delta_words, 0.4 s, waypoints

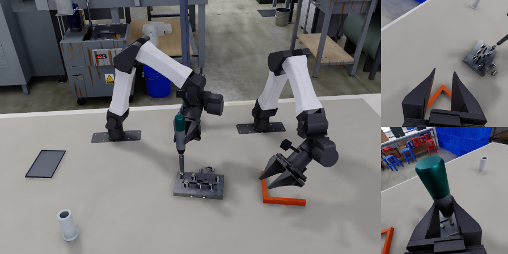R -41 659 858, -27 41 -87, -95 0 30, 30. L 220 737 751, -69 64 -35, -44 1 90, 40. Camera 847, -1 58 81, 100 1 0

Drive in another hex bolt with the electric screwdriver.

R down 7 tipaway 0 close 10 L tipaway 0
